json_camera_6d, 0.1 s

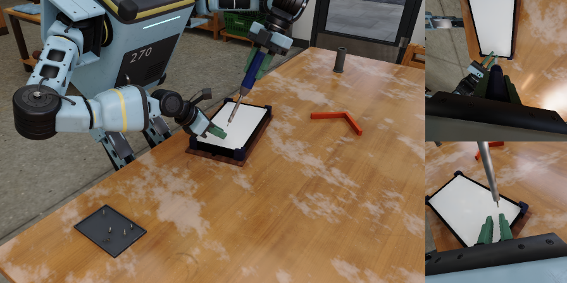R 24 -26 1094, 71 37 61, 40 50 -77, 15. L 114 -194 1017, -40 85 34, 74 52 -43, 30. Base. Camera 645, 0 -84 -55
{"right": {"position": [0.024, -0.026, 1.094], "rotation": [0.585, -0.785, -0.204, 0.401, 0.499, -0.768], "gripper": 0.015}, "left": {"position": [0.114, -0.194, 1.017], "rotation": [0.537, -0.078, 0.840, 0.740, 0.521, -0.425], "gripper": 0.030}, "base": [0.000, 0.000, 0.000]}

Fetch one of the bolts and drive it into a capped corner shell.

{"right": {"position": [0.025, -0.016, 1.103], "rotation": [0.585, -0.784, -0.205, 0.400, 0.500, -0.768], "gripper": 0.015}, "left": {"position": [0.106, -0.182, 1.003], "rotation": [0.591, -0.157, 0.791, 0.746, 0.478, -0.463], "gripper": 0.000}, "base": [0.000, 0.000, 0.000]}
